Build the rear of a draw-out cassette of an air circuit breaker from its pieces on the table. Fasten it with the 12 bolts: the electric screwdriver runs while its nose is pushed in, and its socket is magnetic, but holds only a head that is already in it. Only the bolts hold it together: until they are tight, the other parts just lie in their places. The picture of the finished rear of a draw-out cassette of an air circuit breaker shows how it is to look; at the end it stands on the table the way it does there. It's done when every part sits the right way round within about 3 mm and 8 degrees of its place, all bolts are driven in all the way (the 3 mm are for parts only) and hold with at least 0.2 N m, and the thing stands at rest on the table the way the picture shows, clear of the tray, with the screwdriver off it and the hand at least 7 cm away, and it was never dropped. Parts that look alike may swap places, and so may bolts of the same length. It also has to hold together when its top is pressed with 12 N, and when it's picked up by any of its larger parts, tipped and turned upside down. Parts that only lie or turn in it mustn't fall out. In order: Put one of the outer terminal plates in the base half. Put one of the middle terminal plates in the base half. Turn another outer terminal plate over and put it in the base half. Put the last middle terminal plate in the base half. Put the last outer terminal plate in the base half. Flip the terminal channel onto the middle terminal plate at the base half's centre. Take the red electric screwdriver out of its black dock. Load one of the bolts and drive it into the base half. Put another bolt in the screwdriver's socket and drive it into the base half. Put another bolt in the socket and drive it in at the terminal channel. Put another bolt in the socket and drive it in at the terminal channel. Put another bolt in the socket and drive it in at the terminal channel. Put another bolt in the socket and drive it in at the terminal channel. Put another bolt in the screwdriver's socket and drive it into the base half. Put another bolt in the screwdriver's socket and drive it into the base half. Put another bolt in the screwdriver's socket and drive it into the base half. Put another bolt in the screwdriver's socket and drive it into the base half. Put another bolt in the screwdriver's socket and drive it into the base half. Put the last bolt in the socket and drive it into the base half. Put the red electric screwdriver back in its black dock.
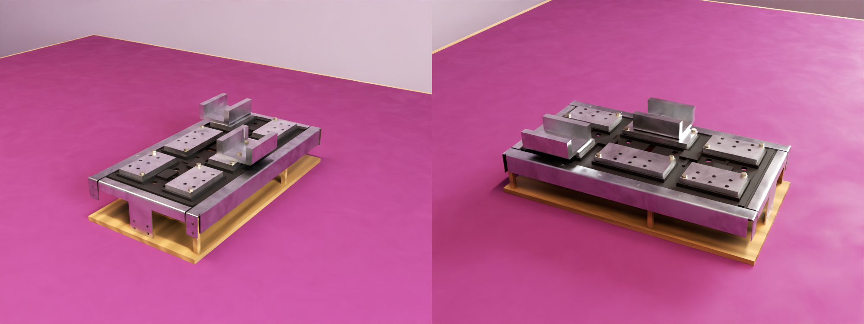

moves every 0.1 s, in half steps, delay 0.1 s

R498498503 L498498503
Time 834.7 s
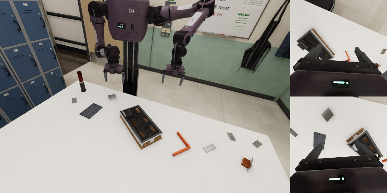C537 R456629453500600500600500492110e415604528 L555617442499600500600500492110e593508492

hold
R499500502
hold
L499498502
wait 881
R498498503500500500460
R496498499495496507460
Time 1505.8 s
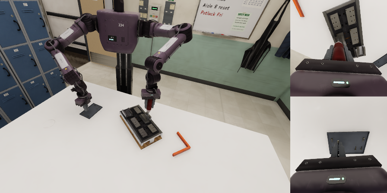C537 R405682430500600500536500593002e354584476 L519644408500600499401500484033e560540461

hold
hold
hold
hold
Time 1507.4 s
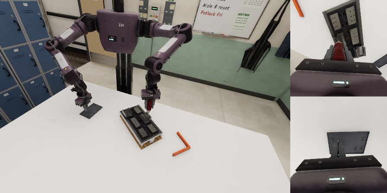C537 R405682430500600500536500593002e354584476 L519645408500600499401500484033e560541460

hold
hold
hold
hold
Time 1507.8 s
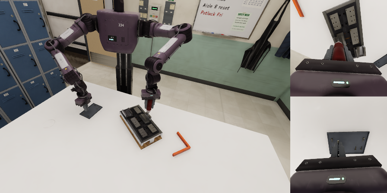C537 R405682430500600500536500593002e354584476 L519645408500600499401500484033e560541460

L501508506
hold
hold
hold
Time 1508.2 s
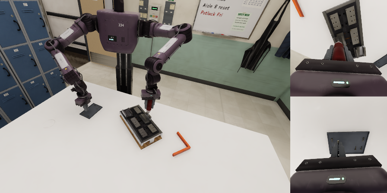C537 R405682430500600500536500593002e354584476 L519645408500600499401500484033e560541460

hold
hold
hold
hold
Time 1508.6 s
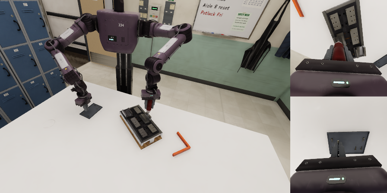C537 R405682430500600500536500593002e354584476 L519645408500600499401500484033e560541460

hold
L503506507
hold
hold
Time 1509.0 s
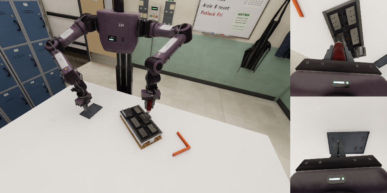C537 R405682430500600500536500593002e354584476 L519645408500600499401500484033e560541460

hold
hold
L501506506
hold
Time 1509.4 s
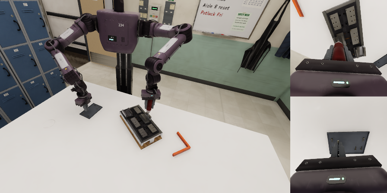C537 R405682430500600500536500593002e354584476 L519645408500600499401500484033e560541461

hold
hold
hold
hold
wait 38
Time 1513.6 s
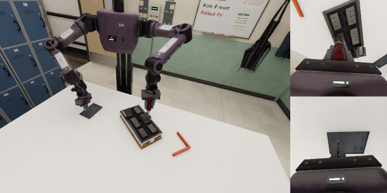C537 R405682430500600500536500593002e354584476 L519645408500600499401500484033e560541460

hold
R504498501497492498500 L502500504
R513496499493480493500e494490501 L502492501
R519494496489468488500 L502486501
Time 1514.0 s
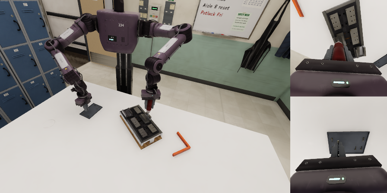C537 R405682429501600499534501594002e354584477 L519645408500600499401500484033e560541460

R525490495484456484500 L501478503
R530490499480448484500 L501462503
R537488496474440482500 L498454503
R538488494469438481500 L482456505500512500500
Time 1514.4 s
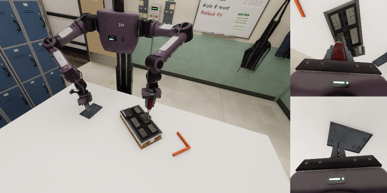C537 R411680428513599490503510600002e349582480 L519641407500600499401500484033e561539461

R536488493465438484500 L459462506500526500500
R537486492463438487500 L437474510501540498500
R537486492459440489500 L421484514500550500500
R536486493455442491500 L415490515500554500500
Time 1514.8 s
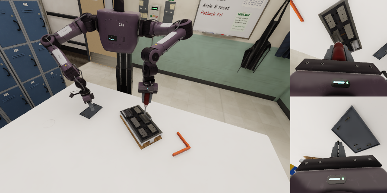C537 R420678426532592477459535584002e344580485 L511633409500600500400500502033e558535459

R535486495454444493500e492494509 L414494516500556500500
R538484494450446495500 L412494515499556502500
R538482494447448496500 L412492515499556502500
R537484496445452499500 L414492516500558500500
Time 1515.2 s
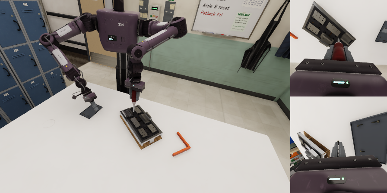C537 R428675424550579465433561542002e342579488 L492632412500600499410500544033e547532453

R537484496444454500500 L415492517500556500500
R537484496440456503500 L417494516500554500500
R535484495437460503500 L422494515499552502500
R537482496436464505500 L435494514499544502500
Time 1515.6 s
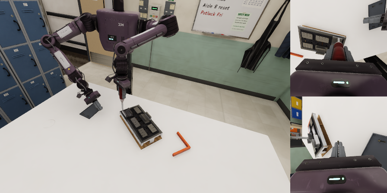C537 R436671423564562455427567488002e342581489 L472631415500600499438501578033e533531447

R538480497435468506500e522520486 L450492509500534500500
R538482497434472508500 L464494507500524500500e460492495
R538482494432474507500 L478494504499516502500
R537482496434478508500 L491496503499508502500
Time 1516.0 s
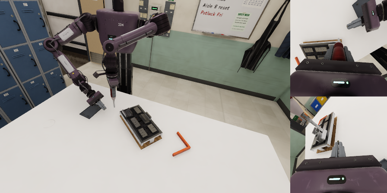C537 R444668421575540447434545440002e347586487 L460630417500600499462500592033e522529445

R534482497438484509500
R536486493449488507500
R539490485465492505500
R533494484482498502500
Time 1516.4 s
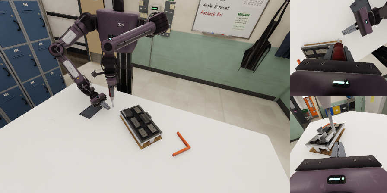C537 R452664420581520444442508419002e354593484 L458630417499600499465501594033e521529445

R522496489494500501500
R512498496
hold
hold
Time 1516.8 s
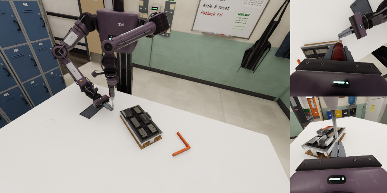C537 R457664416581516444443500418002e358595482 L459630417499600499465501594033e521529445

hold
hold
hold
hold
hold
hold
hold
R502498501
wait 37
L499498502
L497500501
L494504501
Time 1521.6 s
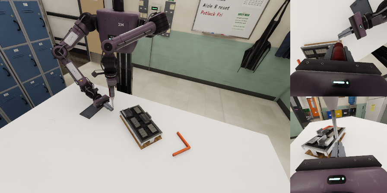C537 R457664416581517444443501418002e358595482 L458630417499600499465501594033e521529445

L494506501
L497504501
L501502503
L502502504
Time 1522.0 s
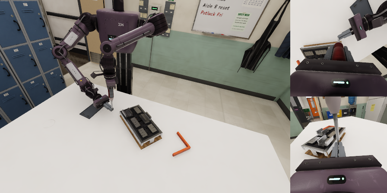C537 R457664416581517444443501418002e358595482 L457632416499600499465501594033e519530445

hold
L502500501500492500500
L502498501500474500500
L503498502500458500500
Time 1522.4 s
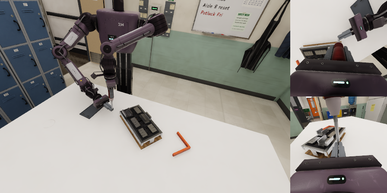C537 R457664416581517444443501418002e358595482 L457633416499600499463500593033e520531445

L502498504500450500500
L502498504500448500500
L501498506500446500500
L499498504500446500500
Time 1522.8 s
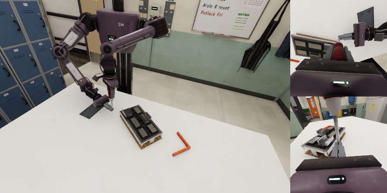C537 R457664416581517444443501418002e358595482 L457633417499600499432500573033e521534444

L499498504500448500500
L499498502501446498500
L499498502500446500500
L500498500500446500500e493500500
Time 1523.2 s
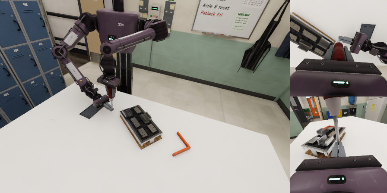C537 R457664416581517444443501418002e358595482 L457633417500600499408501539033e521537443

L502498501502442501500e492490502
R501498503 L502496501500436500500
L501496503497432501500e497502498
L503496502499430502500e496496499
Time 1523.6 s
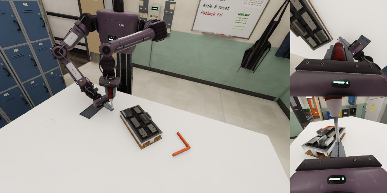C537 R457664416581517444443501418001e358595482 L457633416501600500400501494033e521537443

L503498502500428500500
L502498501500430500500e490498500
L502496501500434500500
L501496503498440499500e497504498
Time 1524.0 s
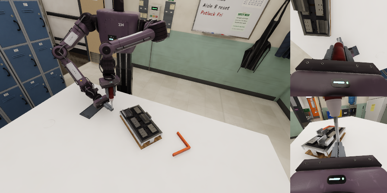C537 R457664416581517444443501418002e358595482 L457633416500600500418500443033e520536443

L501498503498452499500
L503498502500466500500e493496500
L503498502500480500500e492488502
hold
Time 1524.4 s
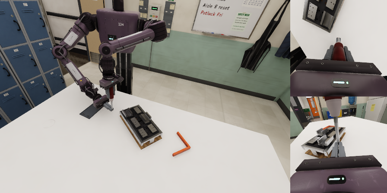C537 R457664416581517444443501418002e358595482 L457633417500600500444500417033e520537443

hold
hold
hold
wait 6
L501498503500498500500
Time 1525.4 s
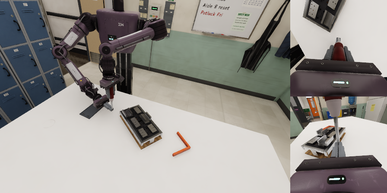C537 R457664416581517444443501418001e358595482 L457633417501600500447500415033e520536443

hold
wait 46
R501500503500500500514
R501500503500500500508
hold
